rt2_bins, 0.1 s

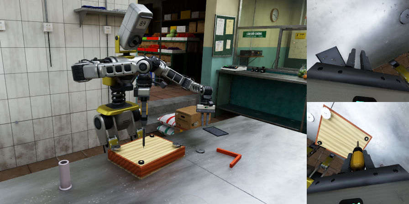R 504 -269 272, 0 1 -100, 71 -70 -1, 31. L 469 275 84, 12 -16 -98, -77 -63 0, 16. Base. Camera 1262 -963 587, -69 68 -25, 70 71 2

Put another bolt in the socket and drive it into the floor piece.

0 131 115 124 128 128 128 255 130 137 126 133 133 154 207 128 128 128
